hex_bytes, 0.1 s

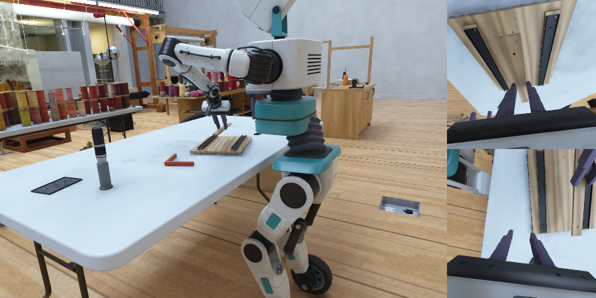R 176 271 1593, -1 100 -1, -88 0 48, 46. L -21 295 1510, 15 77 62, -97 0 25, 27. Base. Camera 409, -1 26 96, 100 5 0

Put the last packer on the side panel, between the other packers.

800800800800800800A368057FE80D800800800E7D800800800
